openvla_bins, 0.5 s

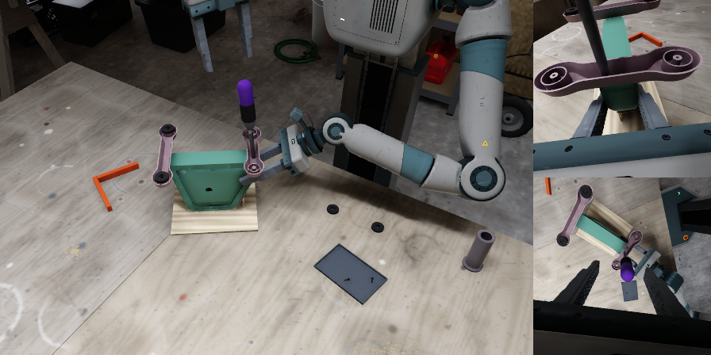R -81 -249 1010, 9 71 70, 87 -40 28, 80. L -54 -12 1236, -86 40 31, -7 -70 71, 47. Base. Camera 976, 0 -72 -70

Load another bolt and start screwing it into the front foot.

136 134 127 140 226 225 159 128 128 128 128 128 128 73 128 128 128
